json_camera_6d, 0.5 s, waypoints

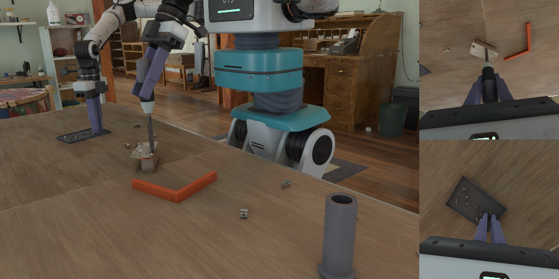R -380 -38 1189, 4 95 30, 25 -30 92, 10. L -158 -110 814, -36 93 -1, 59 22 -78, 34. Base. Camera 323, -5 -95 -30
{"right": {"position": [-0.380, -0.038, 1.189], "rotation": [-0.968, -0.036, 0.249, 0.248, -0.302, 0.921], "gripper": 0.010}, "left": {"position": [-0.158, -0.110, 0.814], "rotation": [0.721, 0.292, 0.629, 0.590, 0.219, -0.777], "gripper": 0.034}, "base": [0.000, 0.000, 0.000]}

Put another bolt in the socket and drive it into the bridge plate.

{"right": {"position": [-0.381, -0.035, 1.189], "rotation": [-0.968, -0.035, 0.250, 0.249, -0.301, 0.921], "gripper": 0.000}, "left": {"position": [-0.157, -0.102, 0.817], "rotation": [0.725, 0.281, 0.629, 0.589, 0.222, -0.777], "gripper": 0.001}, "base": [0.000, 0.000, 0.000]}
